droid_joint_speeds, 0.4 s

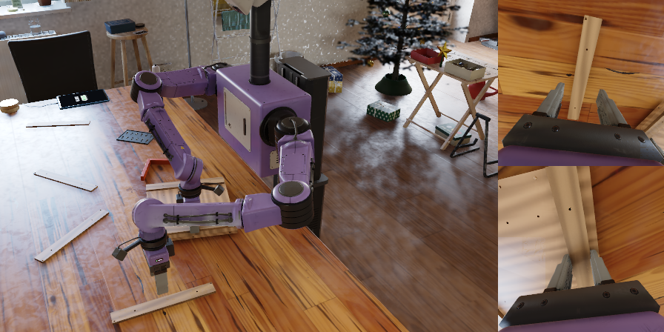R joints 99 -2 65 101 75 75 -85, 328 94 33, -1 0 -100, 26 96 0, 35. L joints 84 65 88 99 55 100 0, 510 337 89, 0 0 -100, -4 -100 0, 61. Torso joints 700. Base. Camera 701 1264 987, -37 -77 -52, -90 44 0

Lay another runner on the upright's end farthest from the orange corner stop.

[-0.04, 0.00, -0.01, -0.03, 0.00, -0.03, -0.01, 0.73, 0.00, 0.00, 0.00, -0.01, 0.00, 0.00, 0.00, 0.35, 0.000, 0.000, 0.000, 0.000]
